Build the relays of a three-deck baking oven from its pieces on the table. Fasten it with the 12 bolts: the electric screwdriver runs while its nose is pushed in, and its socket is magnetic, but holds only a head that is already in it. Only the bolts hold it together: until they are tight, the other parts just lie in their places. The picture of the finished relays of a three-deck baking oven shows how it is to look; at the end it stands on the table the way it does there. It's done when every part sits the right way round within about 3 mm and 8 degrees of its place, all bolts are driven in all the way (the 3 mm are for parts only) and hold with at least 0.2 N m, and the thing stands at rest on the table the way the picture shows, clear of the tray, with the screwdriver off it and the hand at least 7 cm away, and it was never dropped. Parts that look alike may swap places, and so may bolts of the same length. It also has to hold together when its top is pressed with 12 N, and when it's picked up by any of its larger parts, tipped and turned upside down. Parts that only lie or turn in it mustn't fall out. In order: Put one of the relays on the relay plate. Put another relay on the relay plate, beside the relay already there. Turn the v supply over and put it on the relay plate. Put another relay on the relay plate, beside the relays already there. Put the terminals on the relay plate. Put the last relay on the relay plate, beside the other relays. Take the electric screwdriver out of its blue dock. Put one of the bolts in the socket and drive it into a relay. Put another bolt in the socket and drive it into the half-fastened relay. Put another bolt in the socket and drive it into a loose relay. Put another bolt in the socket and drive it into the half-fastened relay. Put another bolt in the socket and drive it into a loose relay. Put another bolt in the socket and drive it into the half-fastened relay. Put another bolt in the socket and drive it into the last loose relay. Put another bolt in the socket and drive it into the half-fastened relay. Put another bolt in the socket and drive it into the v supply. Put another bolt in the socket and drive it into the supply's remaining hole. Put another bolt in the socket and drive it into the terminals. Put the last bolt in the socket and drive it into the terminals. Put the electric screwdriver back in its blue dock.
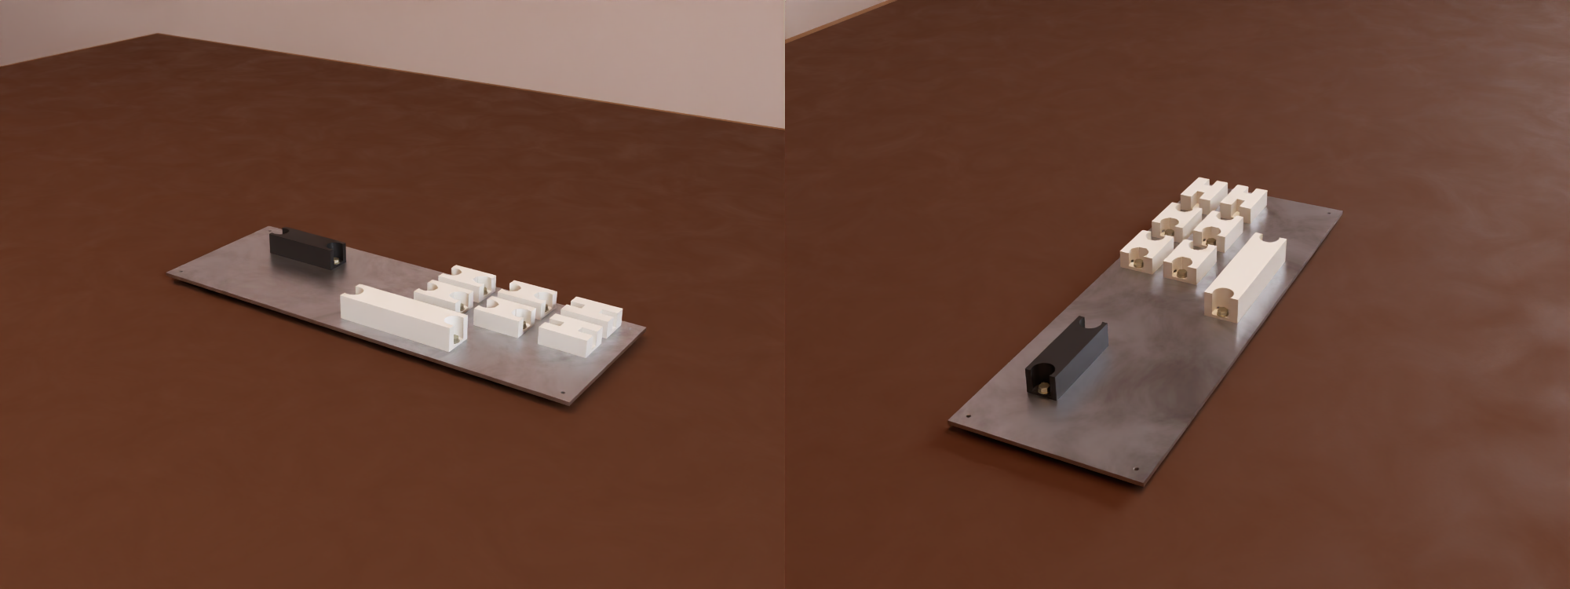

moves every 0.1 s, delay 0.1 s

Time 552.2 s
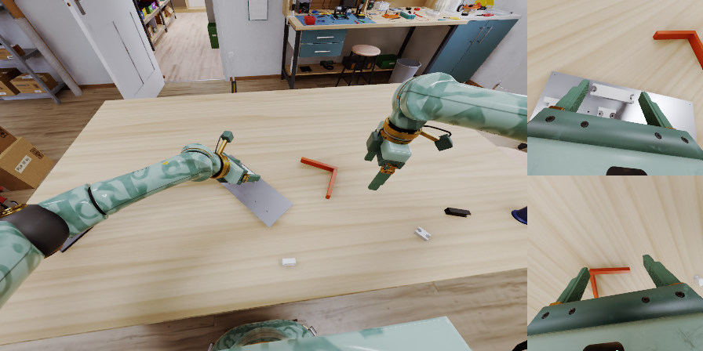C551 R569598334501600500478500402095e620536283 L483617354549571551573500431089e400571280

L500488500
L500494499
Le500503499
hold
hold
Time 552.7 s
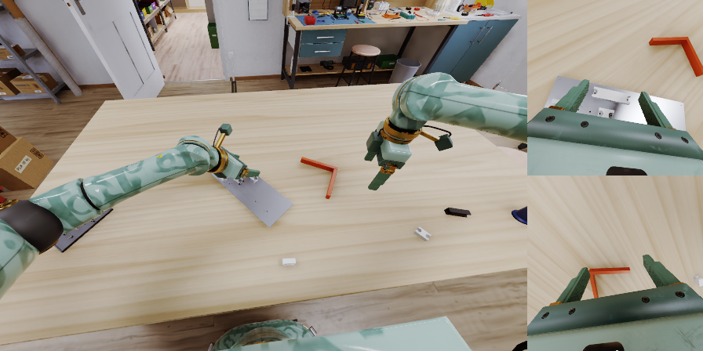C551 R569598334501600500478500402095e620536282 L482614354549571551573500431089e400571280

hold
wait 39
B500499500
B500494500
B500486500
B500479500
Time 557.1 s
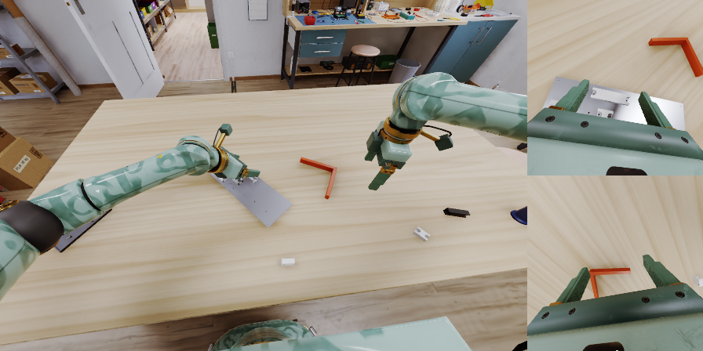C551 R569598334501600500478500402095e620536282 L483614354549571551572500431089e400571280

B500472500
B500465500
B500459500
B500453499
B500448499
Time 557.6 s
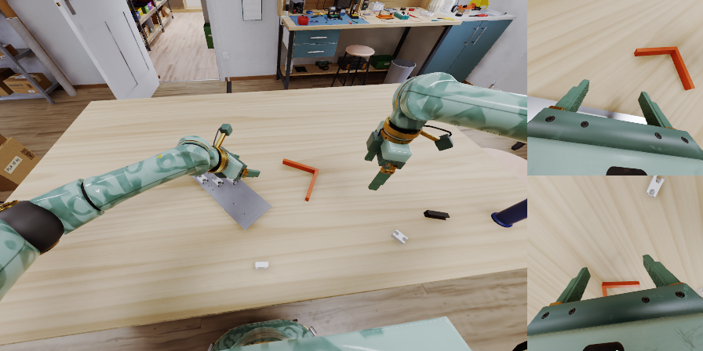C551 R569598334501600500478500402095e618536282 L483614354549571551572500431089e398571280

B500445500
B500442500
B500440499
B500438500
B500440500
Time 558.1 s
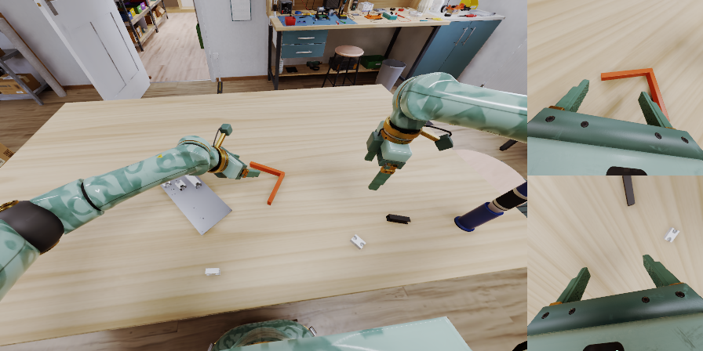C551 R569598334501600500478500402095e620536282 L482614354549571551572500431089e400571280

B500441499
B500442499
B500446500
B500451500
B500456500
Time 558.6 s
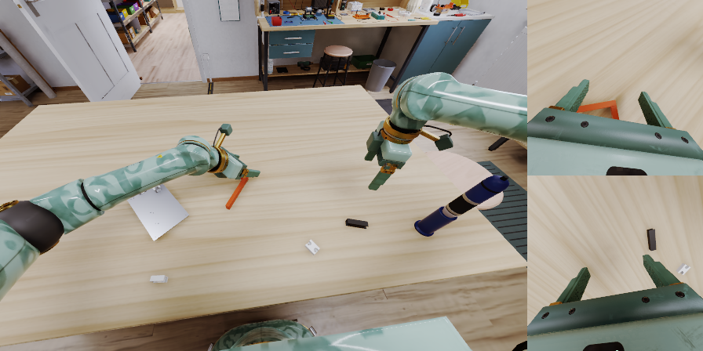C551 R569598334501600500478500402095e620536282 L482614354549571551573500431089e400571280

B500461500
B500467499
B500474499
B500482500
B500489500
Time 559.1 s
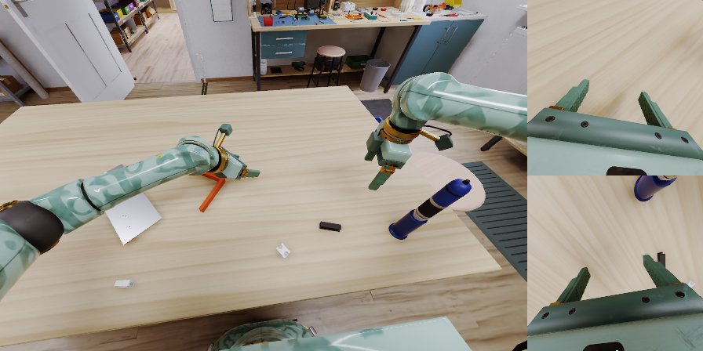C551 R569598334500600500478500402095e620536282 L482614354549571551573500431089e400571280

hold
hold
hold
hold
hold
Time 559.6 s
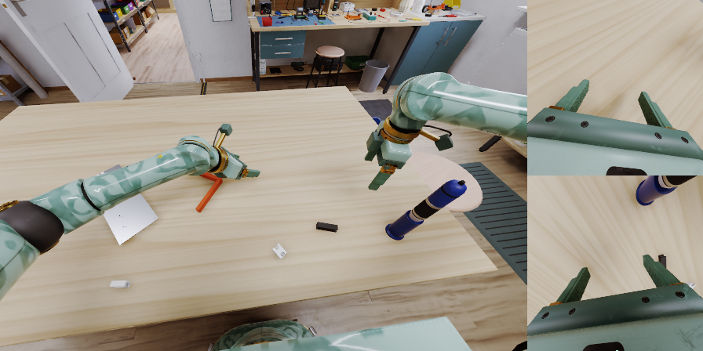C551 R569598334501600500478500402095e620536282 L482614354549571551573500431089e400571280

hold
hold
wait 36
L500499499500500500460
L500500499499499500460
L501500498498498499468
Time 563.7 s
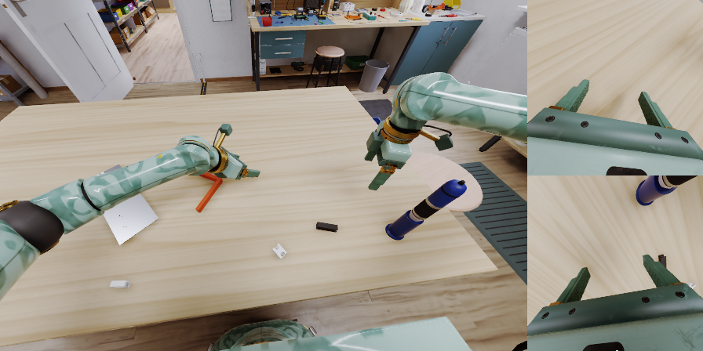C551 R569598334501600500478500402095e620536282 L482614354549571551573500431062e400571280

L504500495495495498500
L506501490490491497500
L510503484484485495500
L514504479479479493500
L516503475476475493500
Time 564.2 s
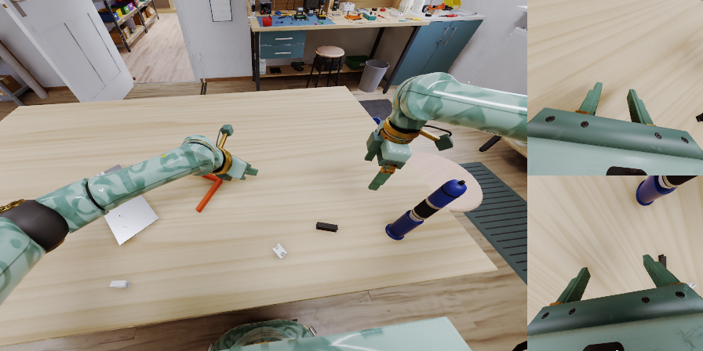C551 R569598334501600500478500402095e620536282 L485615350546576547581486443046e402571281

L516502473475473493500
L517501471475472493500
L518501470476472493500
L516500470477471494500
L513500470478470496500
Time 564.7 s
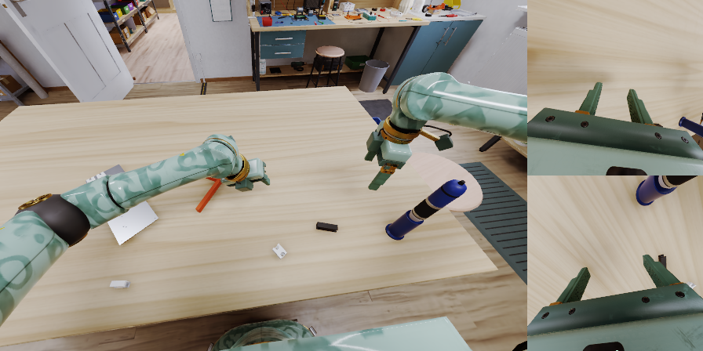C551 R569598334501600500478500402095e620536282 L494616336538587530592460500046e410572284

L511500471479469498500
L511500470479468499500
L510500469480465500500
L509501468480463502500
L509502467482461503500
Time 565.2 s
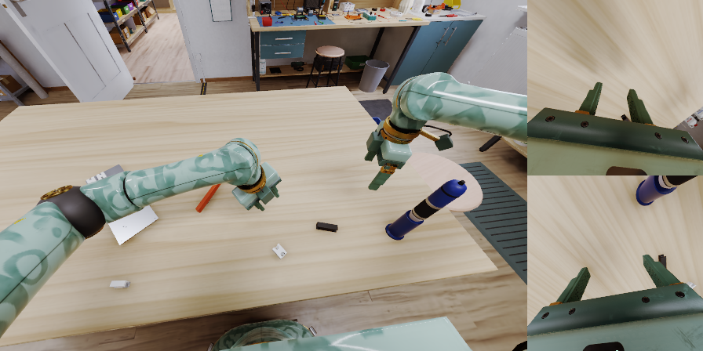C551 R569598334501600500478500402095e620536282 L501616318527595514565471570046e418569289

L508502466483459504500
L507500467485457505500
L506498469487456506500
L506497471490456507500
L505497473492457508500
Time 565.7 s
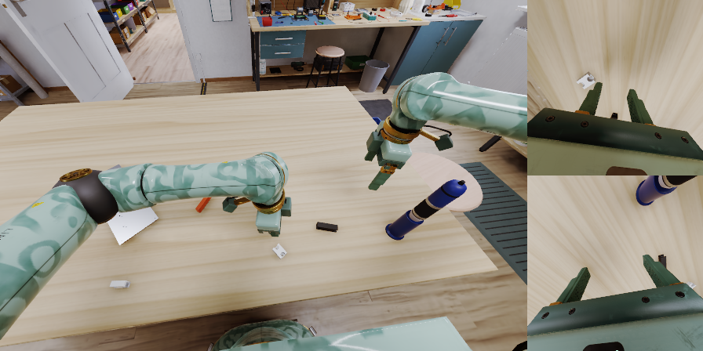C551 R569598334501600500478500402095e620536283 L505617301513599503495498600046e427562294

L503498476495461507500
L502500480497466506500
L501501485498475505500e512493503
L501503490498483503500
L500503495499491502500
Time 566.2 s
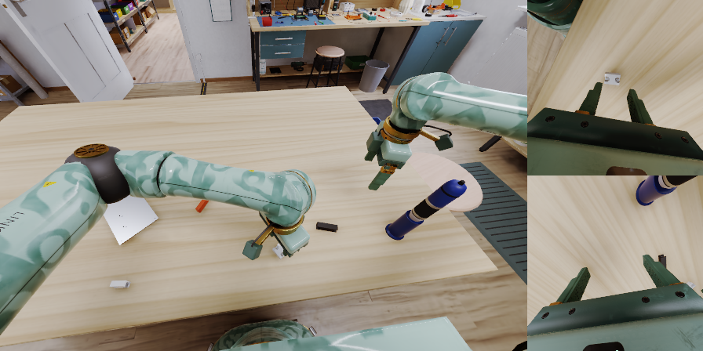C551 R569598334501600500478500402095e620536283 L507616291501600500441500581046e434556296

L500502498
L500501499500499500500
hold
hold
hold
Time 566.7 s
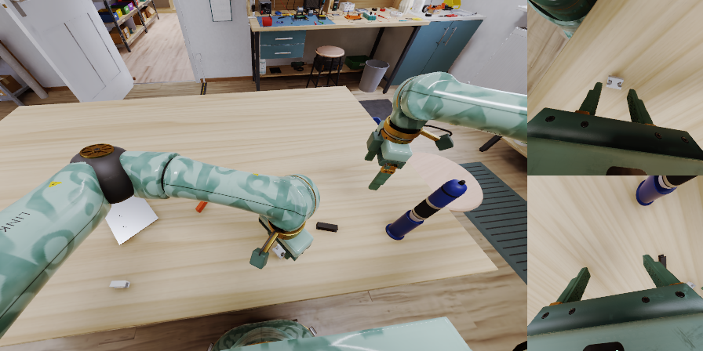C551 R569598334501600500478500402095e620536282 L507618290500600499434500576046e435556296

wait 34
L500501500
L501502500
L501507499
L501514498
L500517498
L500515499
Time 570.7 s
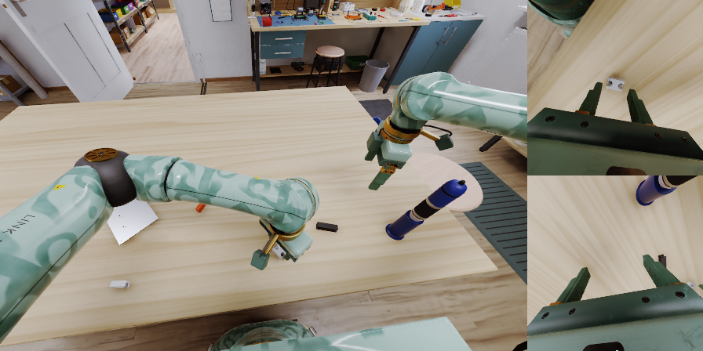C551 R569598334501600500478500402095e620536282 L507621289500600499434500575046e436558296

L499512499
L499509499
L500506500
hold
L500500499
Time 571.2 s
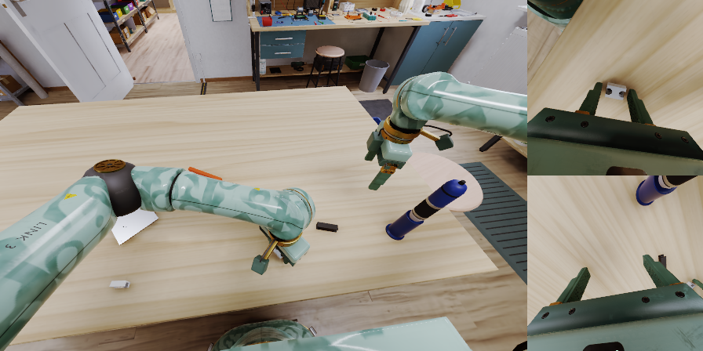C551 R569598334501600500478500402095e620536282 L507627289500600499434500575046e436562294

L500500499500501499460
L500500500500501500460
L500499500500500500460
hold
hold
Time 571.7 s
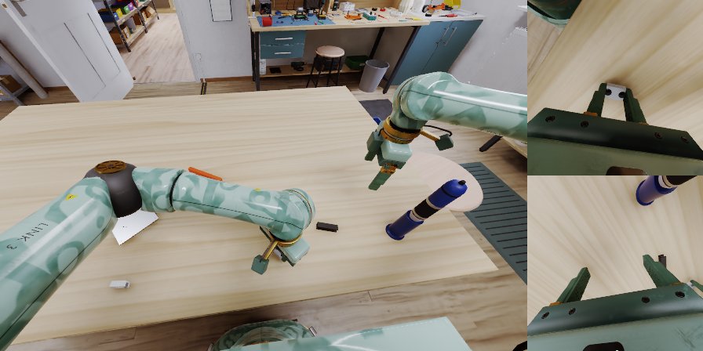C551 R569598334501600500478500402095e620536282 L507627289500600499435501576031e435562294

hold
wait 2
L499498499
L499494499
L500490500
L500486500
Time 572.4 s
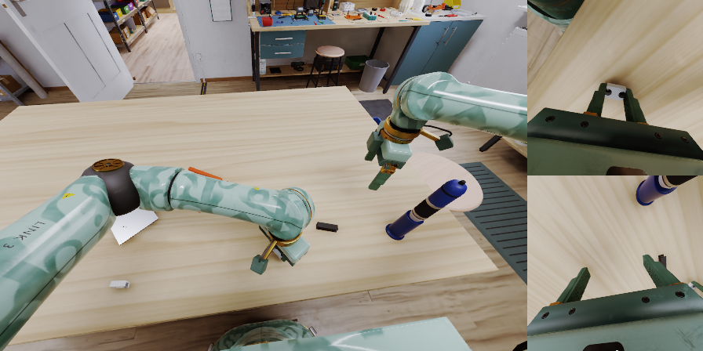C551 R569598334501600500478500402095e620536282 L507625289500600499435501576031e435561295

L499482500
L499485499
L500491499
hold
hold
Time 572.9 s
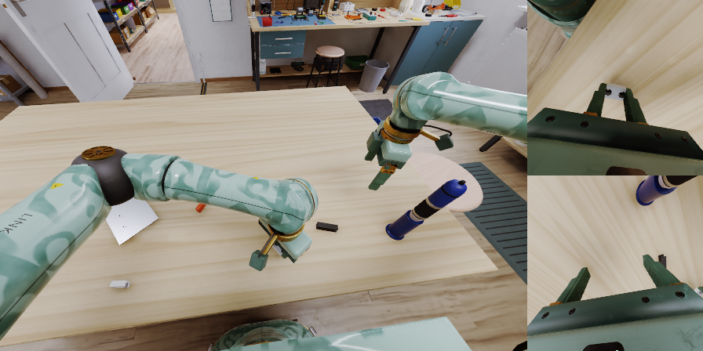C551 R569598334501600500478500402095e620536282 L507619289500600499435501576031e435556296

hold
hold
L500499500
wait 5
L498500500
L493499501
L486499503
L477498506
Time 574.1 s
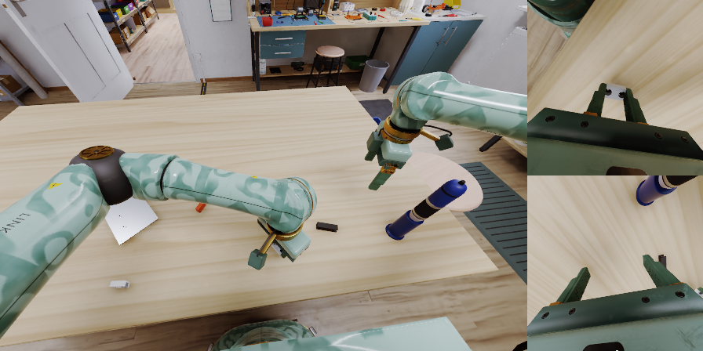C551 R569598334501600500478500402095e620536282 L505619290500600499435501576031e432556296

L467497509500499500500e466499496
L458496512
L452496514500499501500
L449497515500499501500
L448499515e452499481
